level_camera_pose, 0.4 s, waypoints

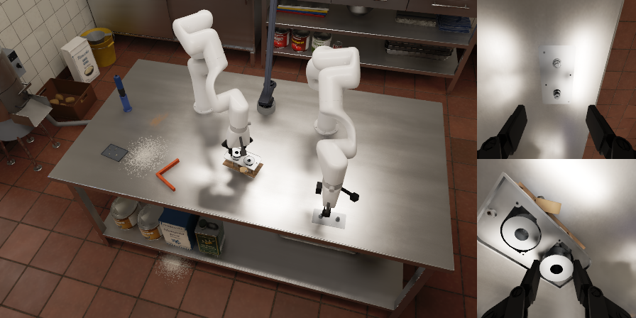R -64 1308 1185, -9 100 2, -96 -9 -26, 48. L 301 1301 866, 0 100 -1, -26 -1 -97, 84. Camera 2156, -3 76 65, 100 4 0
R484827546491600502404491474048 L575825466500600499474499403084

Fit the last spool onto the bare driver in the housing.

R483827546500600501403500474030
